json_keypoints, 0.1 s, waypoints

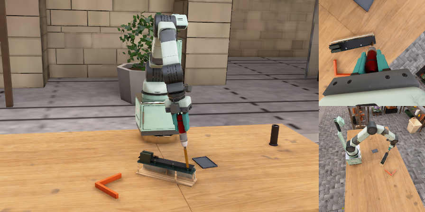R 546 -30 250, -2 22 -98, 59 79 16, 30. Camera 1820 -398 693, -94 20 -26, 20 98 3
{"arm": {"points": [549.1, -56.7, 367.2, 531.7, -50.1, 246.1, 560.9, -10.8, 254.2]}}

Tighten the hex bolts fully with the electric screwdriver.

{"arm": {"points": [545.7, -91.1, 356.7, 538.3, -58.4, 241.1, 550.0, -43.1, 246.4]}}
